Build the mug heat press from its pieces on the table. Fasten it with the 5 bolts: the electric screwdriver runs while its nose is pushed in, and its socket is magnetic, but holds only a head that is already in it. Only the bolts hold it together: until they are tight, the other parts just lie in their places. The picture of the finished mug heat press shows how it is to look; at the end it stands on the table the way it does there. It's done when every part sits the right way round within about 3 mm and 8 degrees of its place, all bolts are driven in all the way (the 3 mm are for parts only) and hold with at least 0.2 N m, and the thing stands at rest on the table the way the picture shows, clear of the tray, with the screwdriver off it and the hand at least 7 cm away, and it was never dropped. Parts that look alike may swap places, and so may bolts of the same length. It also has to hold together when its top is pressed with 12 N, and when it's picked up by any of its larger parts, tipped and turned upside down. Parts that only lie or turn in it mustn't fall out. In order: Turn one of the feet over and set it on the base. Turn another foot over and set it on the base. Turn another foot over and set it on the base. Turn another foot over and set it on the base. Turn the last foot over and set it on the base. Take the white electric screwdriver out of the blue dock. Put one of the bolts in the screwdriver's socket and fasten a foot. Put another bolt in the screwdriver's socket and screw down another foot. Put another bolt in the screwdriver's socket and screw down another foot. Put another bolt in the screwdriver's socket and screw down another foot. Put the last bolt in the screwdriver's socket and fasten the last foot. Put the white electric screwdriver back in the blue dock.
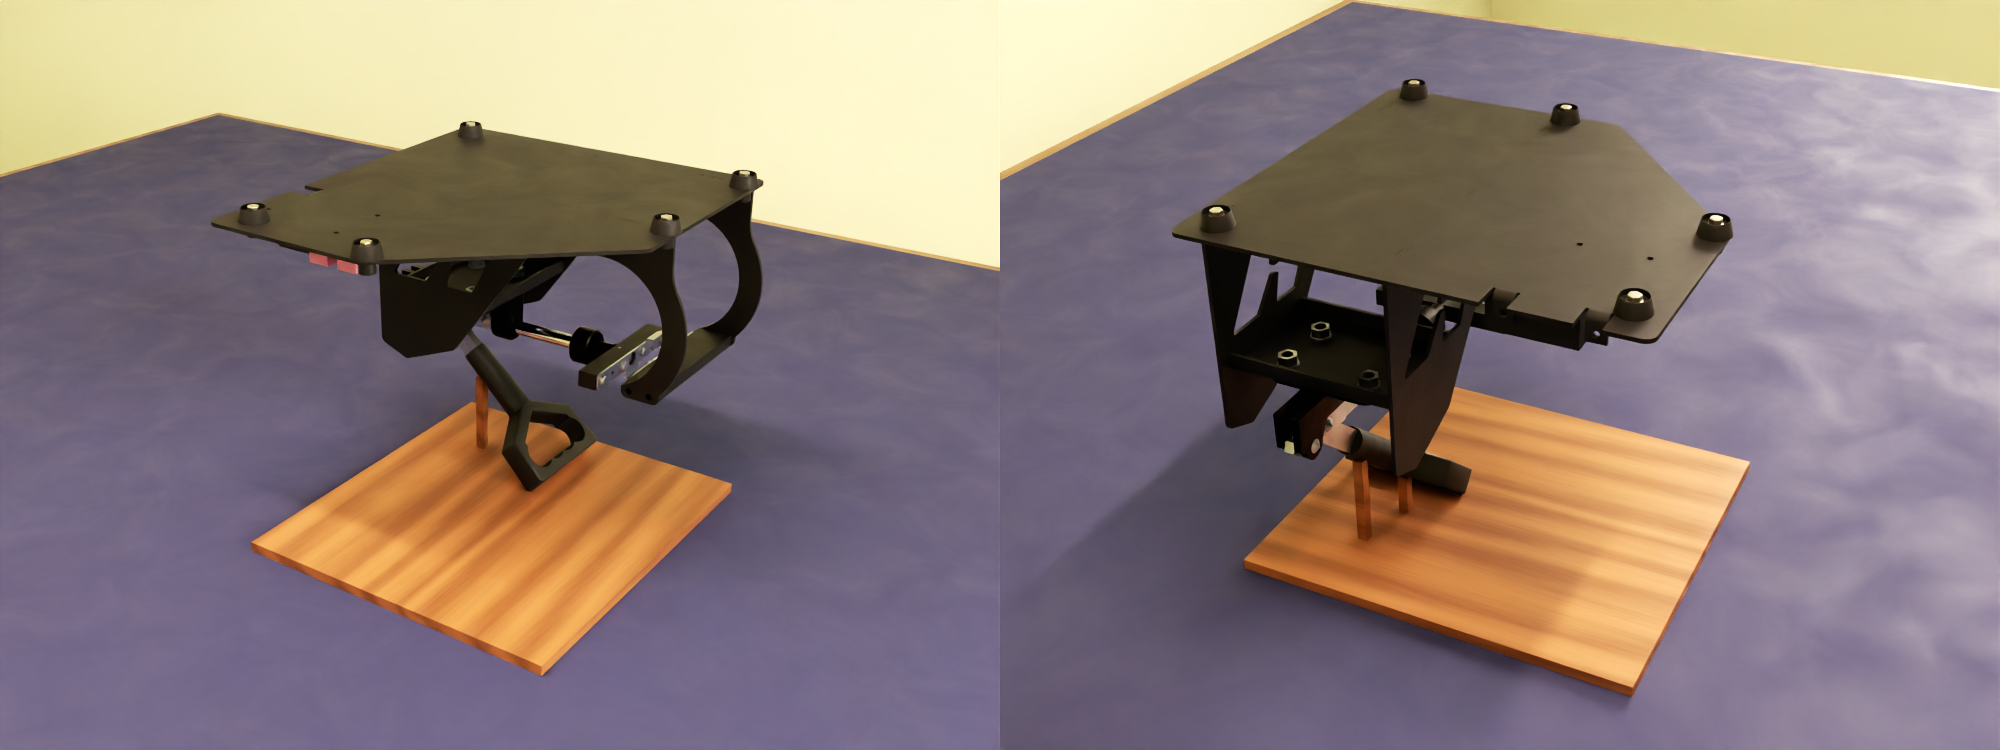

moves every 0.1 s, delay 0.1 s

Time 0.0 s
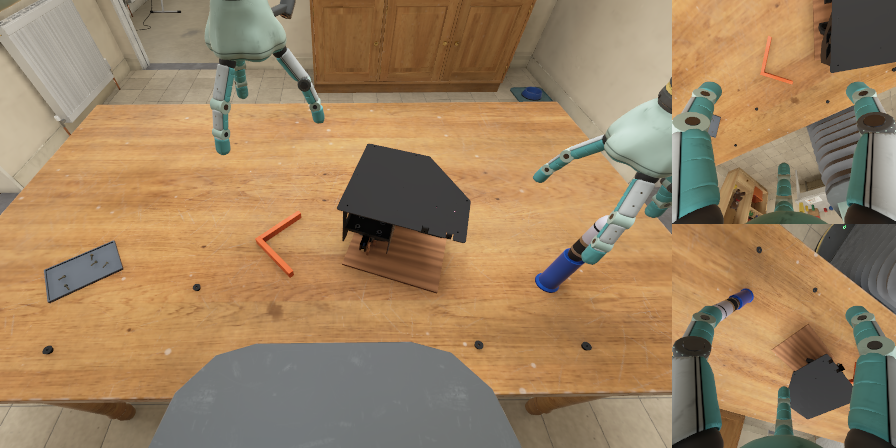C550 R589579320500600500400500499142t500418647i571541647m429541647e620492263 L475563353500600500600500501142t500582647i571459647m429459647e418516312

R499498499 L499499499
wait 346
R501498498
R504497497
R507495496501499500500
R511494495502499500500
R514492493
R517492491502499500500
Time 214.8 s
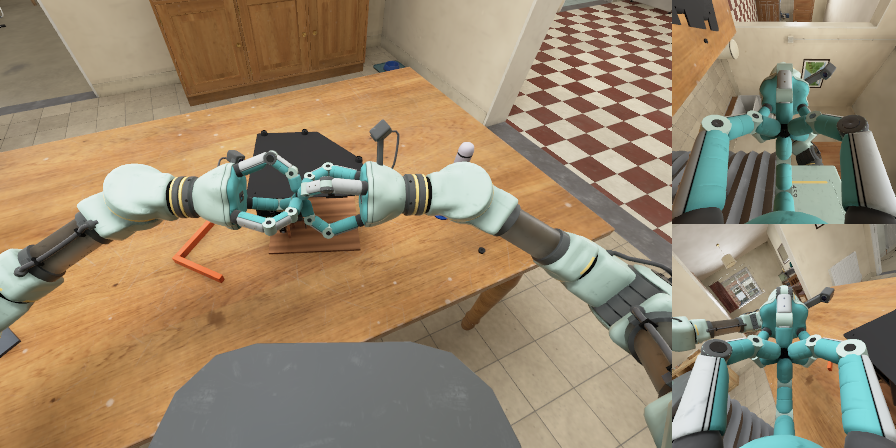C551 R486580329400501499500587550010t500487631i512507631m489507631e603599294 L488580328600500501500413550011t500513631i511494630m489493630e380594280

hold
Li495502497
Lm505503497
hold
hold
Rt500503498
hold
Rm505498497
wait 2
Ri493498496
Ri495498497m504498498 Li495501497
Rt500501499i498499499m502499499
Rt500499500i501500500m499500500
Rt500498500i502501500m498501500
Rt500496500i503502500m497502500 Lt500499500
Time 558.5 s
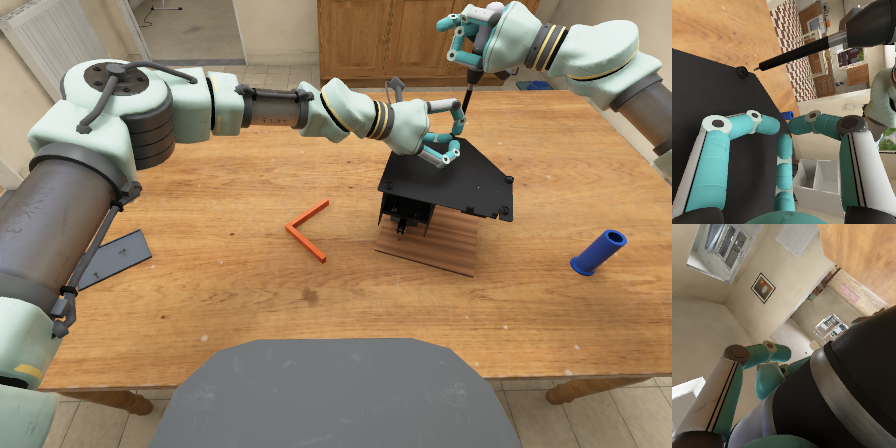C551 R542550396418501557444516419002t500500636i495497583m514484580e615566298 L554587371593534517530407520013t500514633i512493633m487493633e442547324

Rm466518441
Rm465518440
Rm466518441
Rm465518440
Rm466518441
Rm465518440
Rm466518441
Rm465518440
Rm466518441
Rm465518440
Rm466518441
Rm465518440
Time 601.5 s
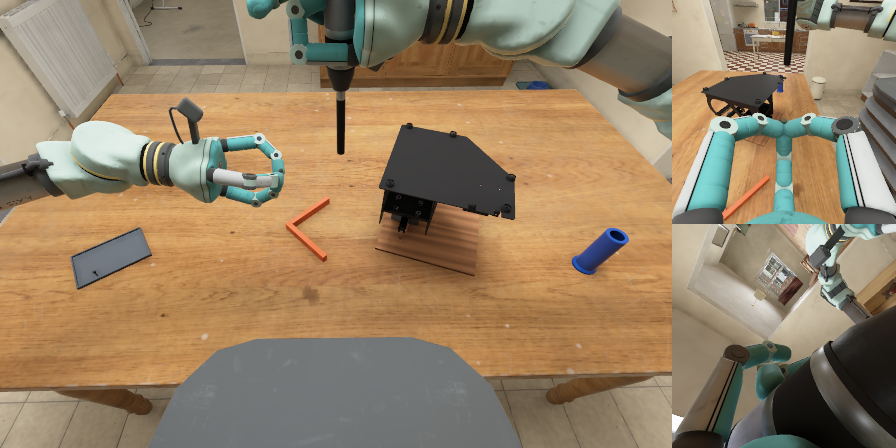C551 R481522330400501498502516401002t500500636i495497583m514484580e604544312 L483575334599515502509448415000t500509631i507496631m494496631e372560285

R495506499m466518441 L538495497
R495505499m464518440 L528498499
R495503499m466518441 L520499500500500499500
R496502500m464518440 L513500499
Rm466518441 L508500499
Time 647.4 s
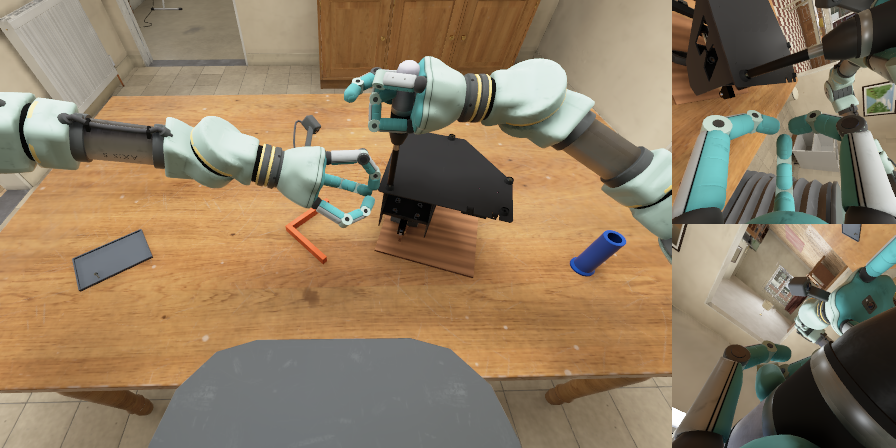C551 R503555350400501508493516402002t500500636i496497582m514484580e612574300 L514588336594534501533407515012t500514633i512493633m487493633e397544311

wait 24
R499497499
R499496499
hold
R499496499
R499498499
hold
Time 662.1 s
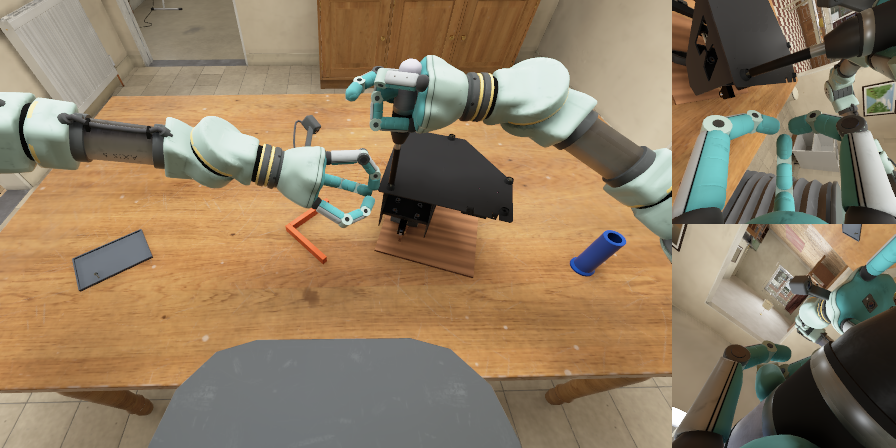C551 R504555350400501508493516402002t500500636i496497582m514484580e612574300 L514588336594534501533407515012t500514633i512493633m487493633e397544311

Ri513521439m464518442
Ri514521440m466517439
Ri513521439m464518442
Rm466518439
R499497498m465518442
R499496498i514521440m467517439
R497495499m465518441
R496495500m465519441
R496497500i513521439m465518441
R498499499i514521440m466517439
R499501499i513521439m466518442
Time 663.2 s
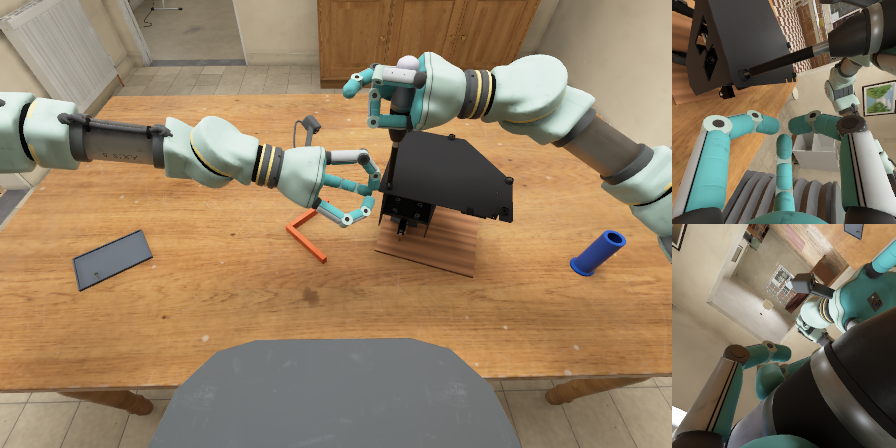C551 R502554350400501508493516402002t500500636i496497582m514484580e612573300 L514588336594534501533407515012t500514633i512493633m487493633e397544311

R500501498m466517439
R499501498i514521440m464518441
Ri514521441m466517439
R499500498i513521439m465518442
R499500498i514521440m466517439
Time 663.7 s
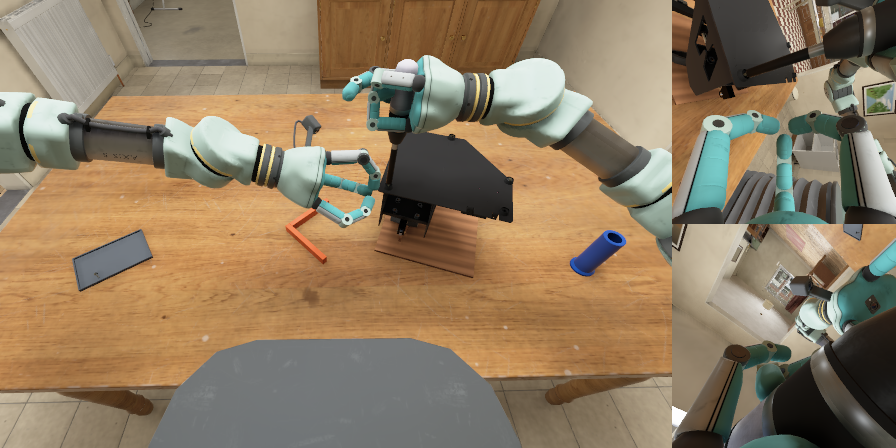C551 R502555350400501508492516402002t500500636i496497582m514484580e612574300 L514588336594534501533407515012t500514633i512493633m487493633e397544311

Ri513521439m465518442
R500500498i514521440m465519441
R500500499i513521439m465518441
Rm464518441
R500498499i514521441m465518441
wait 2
Ri513521439m466517439
Ri514521441m464518442
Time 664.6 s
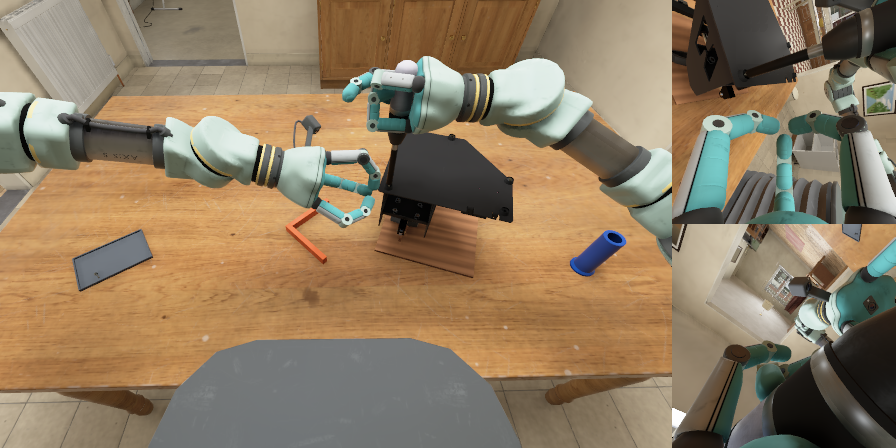C551 R502555350400501508493516402002t500500636i496497582m514484580e612574300 L514588336594534501533407515012t500514633i512493633m487493633e397544311

Ri513521439m466517439
Rm464518442
Ri514521441m466518439
Rm465518442
Ri513521439m467517439
Ri514521441m465518442
Ri513521439m465519441
Ri514521440m465518441
Ri513521439m466517439
Ri514521440m466518442
Ri513521439m466517439
Ri514521440m464518441
Ri513521439m466517439
Ri514521440m465518442
Ri513521439m466517439
Ri514521440m465518442
Ri513521439m465519441
Ri514521440m465518441
Ri513521439m464518441
Ri514521440m465518441
Ri513521439m464518441
Ri514521440m465518442
Ri513521439m466517439
Ri514521440m464518442
Ri513521439m466517439
R499498499i514521440m464518442
R499497499i513521439m466518439
R499495499i514521440m465518442
R499492499i513521439m467517439
R500488498i514521440m465518442
R500487498i513521439m465519441
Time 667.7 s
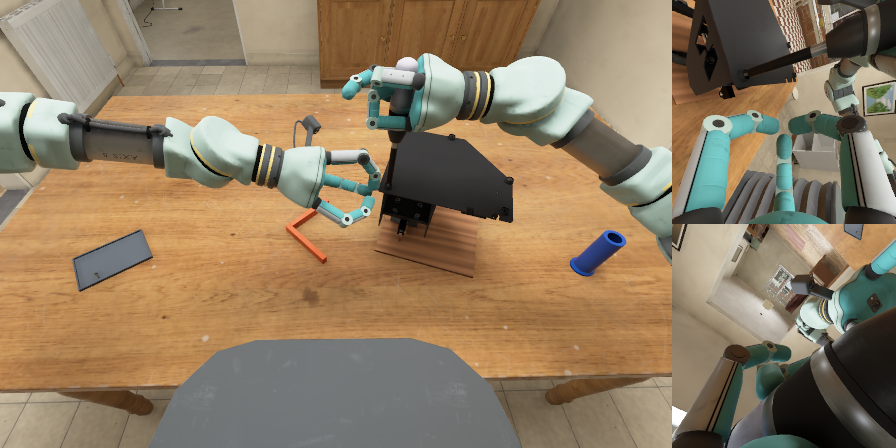C551 R502554350400501508493516402002t500500636i496497582m514484580e611574300 L514588336594534501533407515012t500514633i512493633m487493633e397544311

R501487497i514521440m465518441
R500489498i513521439m466517439
R500491498i514521440m466518442
Ri513521439m466517439
Ri514521440m464518441
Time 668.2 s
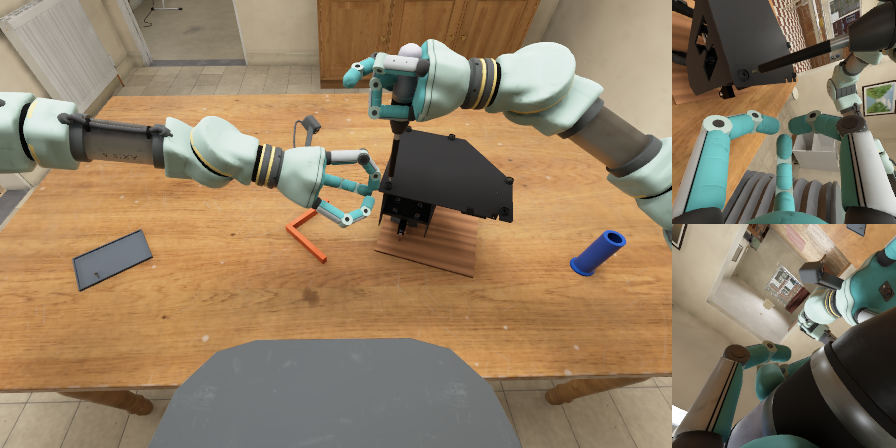C551 R503550350400501508492516402002t500500636i496497582m514484580e612571301 L514588336594534501533407515012t500514633i512493633m487493633e397544311

Ri513521439m466517439
Ri514521440m465518442
Ri513521439m466517439
Ri514521440m465518442
Ri513521439m465519441
Ri514521440m465518441
Ri513521439m464518441
Ri514521440m465518441
Ri513521439m464518441
Ri514521440m465518442
R499498498501500499500i513521439m466517439
Ri514521440m464518442
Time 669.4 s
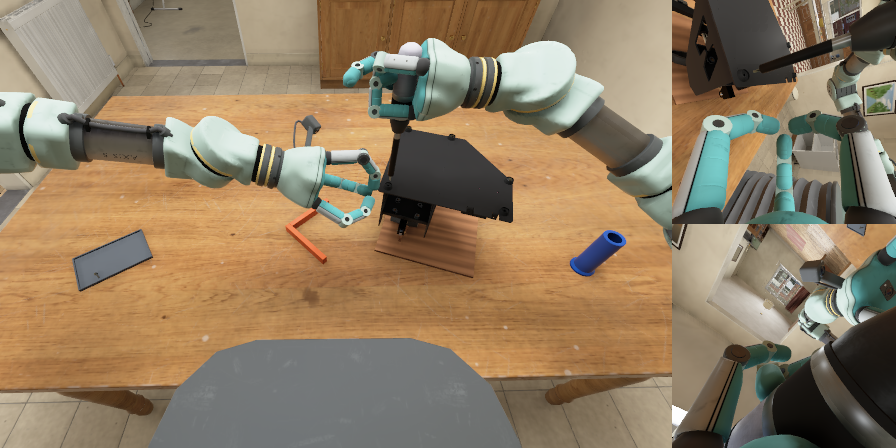C551 R503550350400501508492516402002t500500636i496497582m514484580e612571301 L514588336594534501533407515012t500514633i512493633m487493633e397544311

Ri513521439m466517439
Ri514521440m464518442
Ri513521439m466518439
Ri514521440m465518442
Ri513521439m467517439
Ri514521440m465518442
Ri513521439m465519441
Ri514521440m465518441
Ri513521439m466517439
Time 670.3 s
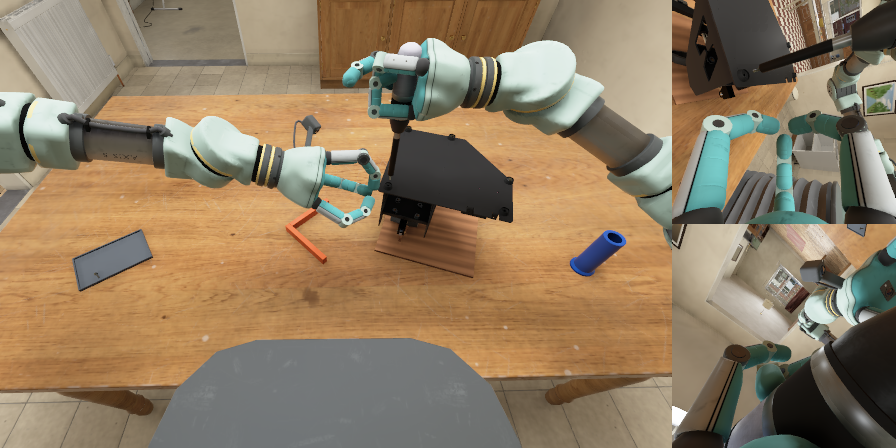C551 R502550350400501508493516402002t500500636i496497582m514484580e612571301 L514588336594534501533407515012t500514633i512493633m487493633e397544311

Ri514521440m466518442
Ri513521439m466517439
Ri514521440m464518441
Ri513521439m466517439
Ri514521440m465518442
Ri513521439m466517439
Ri514521440m465518442
Ri513521439m465519441
Ri514521440m465518441
Ri513521439m464518441
Ri514521440m465518441
Ri513521439m464518441
Ri514521440m465518442
Ri513521439m466517439
Ri514521440m464518442
Ri513521439m466517439
Ri514521440m464518442
Ri513521439m466518439
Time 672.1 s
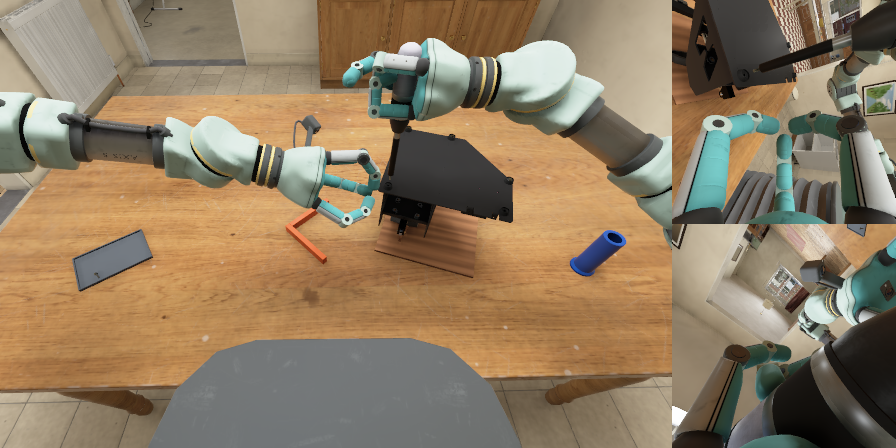C551 R502550350400501508493516402002t500500636i496497582m514484580e612571301 L514588336594534501533407515012t500514633i512493633m487493633e397544311

Ri514521440m465518442
Ri513521439m467517439
Ri514521440m465518442
Ri513521439m465519441
R500499499i514521440m465518441
R500500499i513521439m466517439
R500502499i514521440m466518442
R499503499i513521439m466517439
R499503499i514521440m464518441
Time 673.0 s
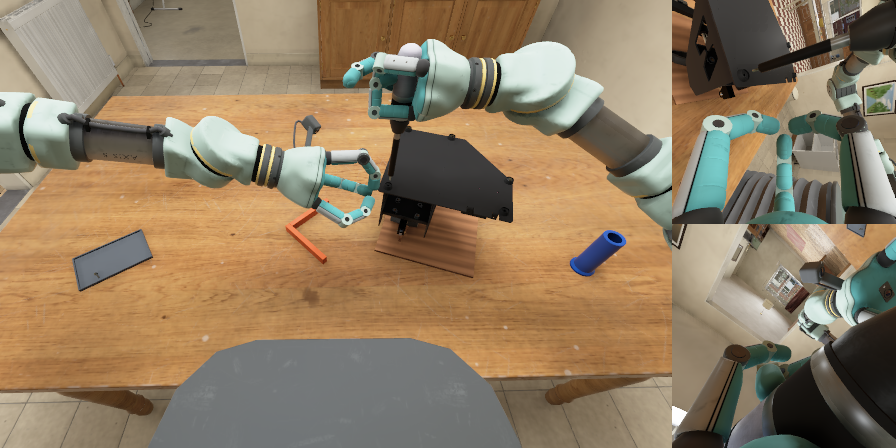C551 R503550350400501508493516402002t500500636i496497582m514484580e612571301 L514588336594534501533407515012t500514633i512493633m487493633e397544311

R499503499i513521439m466517439
R499503499i514521440m465518442
R499502499i513521439m466517439
R500501499i514521440m465518442
R500501499i513521439m465519441
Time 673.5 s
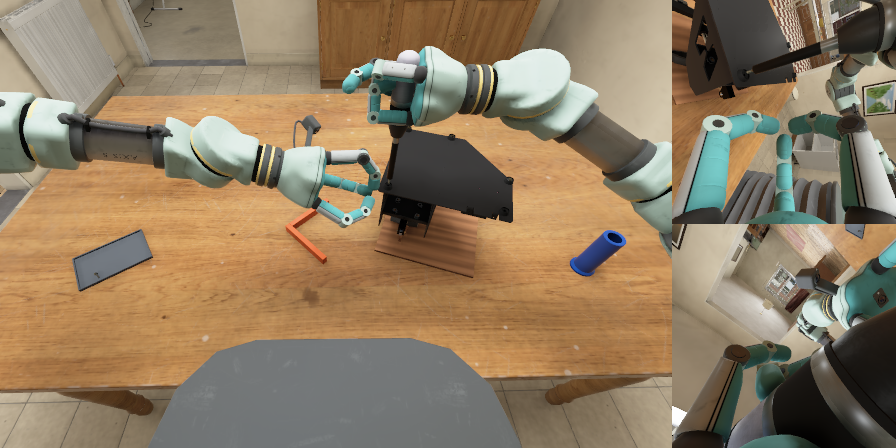C551 R502552350400501508493516402002t500500636i496497582m514484580e612572301 L514588336594534501533407515012t500514633i512493633m487493633e397544311

Ri514521440m465518441
R500501498i513521439m464518441
Ri514521440m465518441
R499501497i513521439m464518441
Ri514521440m465518442
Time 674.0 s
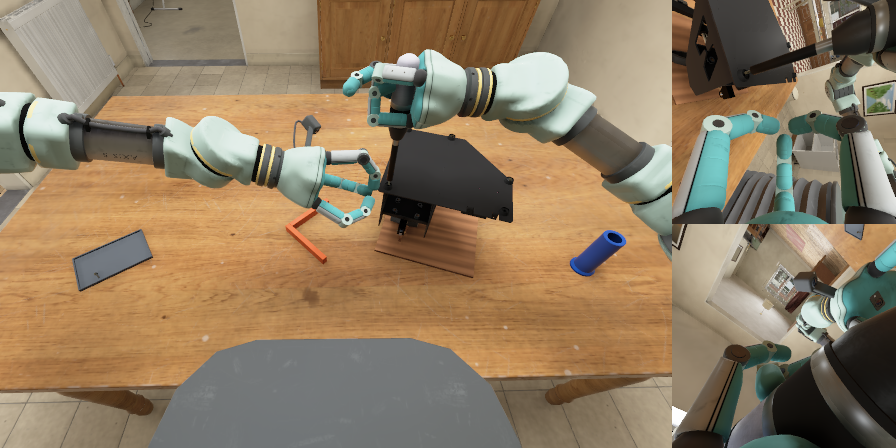C551 R503553350400501508493516402002t500500636i496497582m514484580e612573301 L514588336594534501533407515012t500514633i512493633m487493633e397544311

R499501498i513521439m466517439
Ri514521440m464518442
R499498499i513521439m466517439
Ri514521441m464518442
Ri513521439m466518439
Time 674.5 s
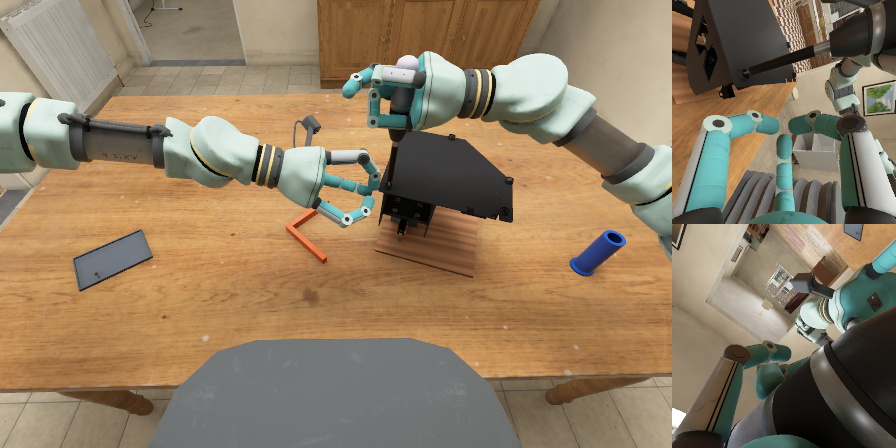C551 R502554350400502508493517402002t500500636i496497582m514484580e612573301 L514588336594534501533407515012t500514633i512493633m487493633e397544311

Ri514521441m465518442
R500498498i513521439m467517439
Ri514521441m465518442
Ri513521439m465519441
Ri514521441m465518441
Ri513521439m466517439
Ri514521441m466518442
Ri513521439m466517439
Ri514521441m464518441
Ri513521439m466517439
Ri514521441m465518442
Ri513521439m466517439
Ri514521441m465518442
Ri513521439m465519441
Ri514521441m465518441
Ri513521439m464518441
Ri514521441m465518441
Ri513521439m464518441
Ri514521441m465518442
Ri513521439m466517439
Ri514521441m464518442
Ri513521439m466517439
Ri514521441m464518442
Ri513521439m466518439
Ri514521441m465518442
Ri513521439m467517439
Ri514521441m465518442
Ri513521439m465519441
R500496499i514521441m465518441
Ri513521439m466517439
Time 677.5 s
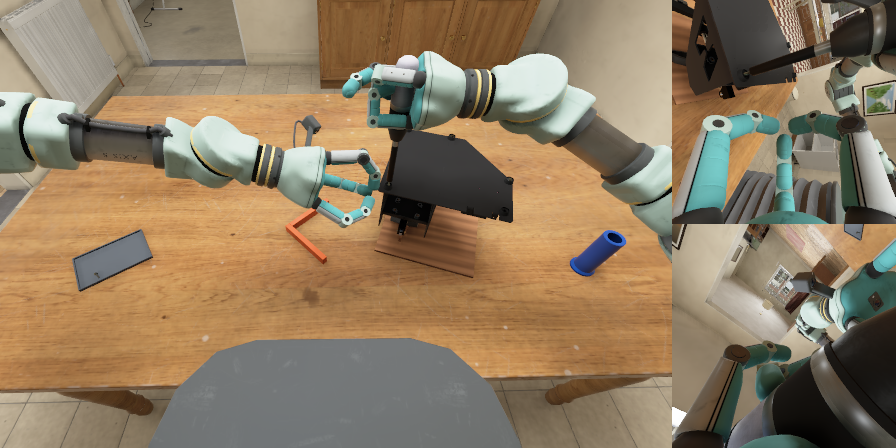C551 R502553350400501508493516402002t500500636i496497582m514484580e612573301 L514588336594534501533407515012t500514633i512493633m487493633e397544311

R499495498i514521441m466518442
Ri513521439m466517439
R499498498i514521441m464518441
Ri513521439m466517439
R499500500i514521441m465518442
